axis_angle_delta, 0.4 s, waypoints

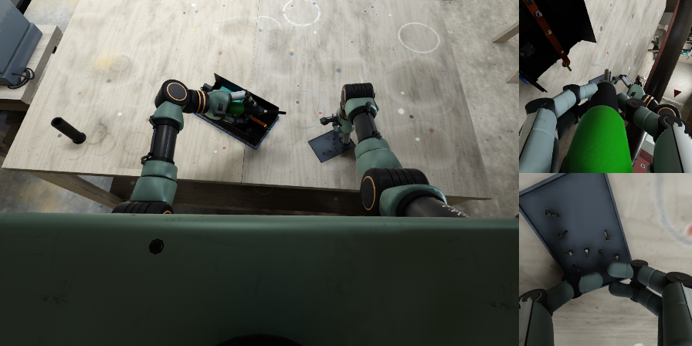R 570 -280 39, 9 -11 -99, 98 17 7, 5, tips 0 -12 129, 12 10 131, -12 11 130. L 566 36 187, 28 -78 -56, 30 -48 82, 20, tips 0 19 144, 12 -17 146, -12 -19 146. Base. Camera 111 0 830, 36 0 -93, 1 -100 0

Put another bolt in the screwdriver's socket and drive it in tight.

right position: 0.0 0.1 -0.3; rotation: 0.93 -0.18 -0.31 0.5; gripper: 0.5; thumb: 0.0 0.0 0.0; index: 0.0 0.0 0.0; middle: 0.0 0.0 0.0
left position: 0.0 0.0 0.1; gripper: 0.5; thumb: 0.0 -3.0 -1.5; index: 0.0 2.3 -1.1; middle: 0.0 2.7 -1.2
base: 0.0 0.0 0.0
